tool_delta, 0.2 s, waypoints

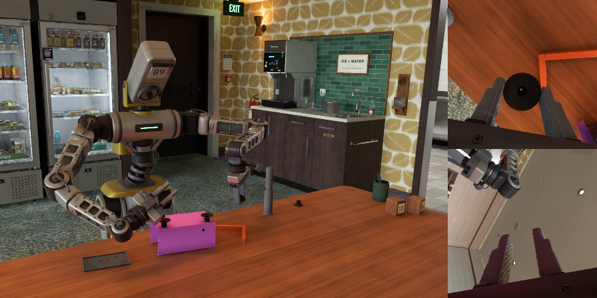R -173 413 1353, 66 -48 58, -72 -61 33, 27. L 73 514 1593, 10 97 21, -38 24 -89, 44. Base. Camera 1411, 0 20 98, 100 -2 0

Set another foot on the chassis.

R501500500501500500500 L449567469485516511494 B501500500
